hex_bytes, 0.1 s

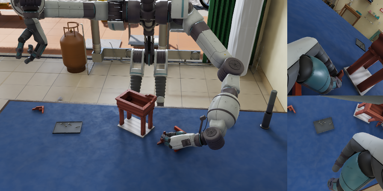R -502 552 1126, -48 67 -56, 60 72 35, 7, tips 22 38 153, 23 78 155, 9 55 93. L 117 995 1135, -47 43 77, 82 -9 56, 0, tips 22 -50 154, 24 -72 157, 9 -56 78. Base. Camera 1803, 0 55 83, 100 0 0

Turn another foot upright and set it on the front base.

800800800800800800EF88008008008008008008008008007F6803804800800800FFF800800800800800800800800800800800800
